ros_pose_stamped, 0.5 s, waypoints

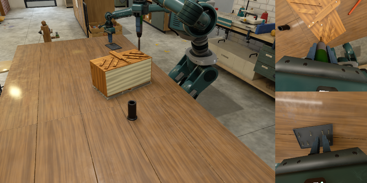R 554 -447 808, 0 0 -100, 53 -85 0, 11. L 384 252 1095, 1 0 -100, -34 -94 0, 31. Base. Camera 506 1301 1373, -9 -84 -53, -99 11 0
right_pose: {position: {x: 0.5540, y: -0.4470, z: 0.8076}, orientation: {x: -0.961, y: -0.276, z: 0.000, w: 0.002}}
right_gripper: {position: 0.0106}
left_pose: {position: {x: 0.3837, y: 0.2518, z: 1.0954}, orientation: {x: 0.985, y: -0.172, z: 0.003, w: 0.000}}
left_gripper: {position: 0.0311}
base: {forward: 0.0000, left: 0.0000, turn_left: 0.000}

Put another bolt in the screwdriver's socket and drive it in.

right_pose: {position: {x: 0.5585, y: -0.4544, z: 0.7854}, orientation: {x: -0.961, y: -0.278, z: -0.002, w: -0.001}}
left_pose: {position: {x: 0.3824, y: 0.2583, z: 1.0802}, orientation: {x: 0.985, y: -0.170, z: 0.000, w: -0.001}}
left_gripper: {position: 0.0015}
base: {forward: 0.0000, left: -0.0001, turn_left: 0.000}
